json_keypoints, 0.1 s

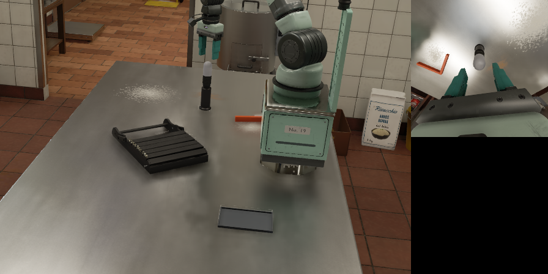R 321 -398 225, 0 0 -100, 80 -60 0, 58. Camera 143 1740 874, 7 -90 -42, -99 -11 6
{"arm": {"points": [321.8, -398.0, 345.1, 290.4, -374.3, 225.3, 352.4, -421.2, 225.0]}}

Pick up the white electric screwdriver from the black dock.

{"arm": {"points": [321.1, -396.0, 326.9, 289.7, -372.4, 207.1, 351.7, -419.3, 206.8]}}
